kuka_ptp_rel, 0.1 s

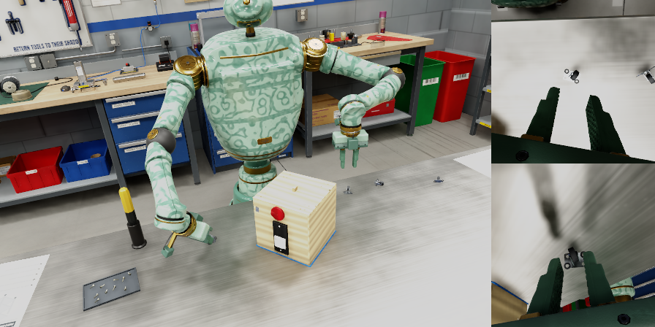R joints 62 32 -60 39 131 -122 87, 489 -312 36, -42 39 -82, -68 -73 0, 24. L joints 62 58 -75 125 100 -106 -96, 370 239 115, -1 -1 -100, 26 97 -1, 31. Torso joints 329. Base. Camera 1366 -355 730, -87 19 -46, 26 96 -9

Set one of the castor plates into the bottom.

L: PTP_REL {A1 -0.01, A2 0.01, A3 0.01, A4 -0.02, A5 0.00, A6 0.02, A7 -0.05}
